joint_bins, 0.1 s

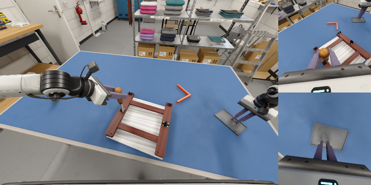R joints 75 72 -104 63 -81 63 -132, 422 -596 15, 0 0 -100, 85 53 0, 15. L joints 97 58 -108 128 -119 37 -145, 468 83 214, 46 -54 -70, -76 -65 0, 35. Torso joints 378. Base. Camera 148 0 585, 66 0 -75, -1 -100 0

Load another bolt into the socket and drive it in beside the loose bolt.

128 128 128 128 128 128 128 15 128 128 128 128 128 128 128 0 128 128 128 128
